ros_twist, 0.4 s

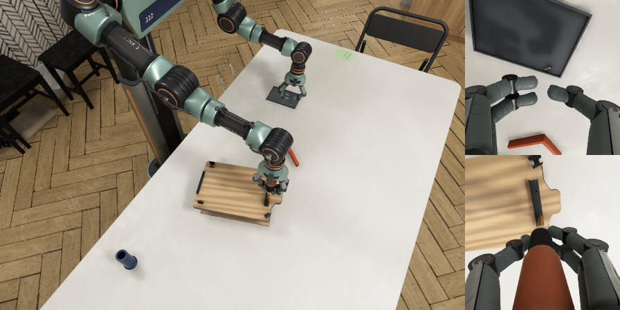R 656 -242 195, -1 -1 -100, 97 24 -1, 18, tips 0 -22 145, 12 15 146, -12 12 146. L 497 278 51, -3 -14 -99, 95 31 -7, 11, tips 0 15 129, 12 -14 131, -12 -13 131. Base. Camera 829 -682 1088, -32 45 -83, 85 52 -5

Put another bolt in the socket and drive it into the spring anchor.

right_twist: {linear: {x: 0.000, y: 0.002, z: -0.005}, angular: {x: 0.00, y: 0.00, z: 0.00}}
right_gripper: {position: 0.003}
right_thumb: {thumb_x: 0.000, thumb_y: 0.000, thumb_z: 0.000}
right_index: {index_x: 0.000, index_y: 0.000, index_z: 0.000}
right_middle: {middle_x: 0.000, middle_y: 0.000, middle_z: 0.000}
left_twist: {linear: {x: 0.000, y: 0.000, z: 0.000}, angular: {x: 0.00, y: 0.00, z: 0.00}}
left_gripper: {position: 0.011}
left_thumb: {thumb_x: 0.000, thumb_y: 0.000, thumb_z: 0.000}
left_index: {index_x: 0.000, index_y: 0.000, index_z: 0.000}
left_middle: {middle_x: 0.000, middle_y: 0.000, middle_z: 0.000}
cmd_vel: {linear: {x: 0.000, y: 0.000}, angular: {z: 0.000}}
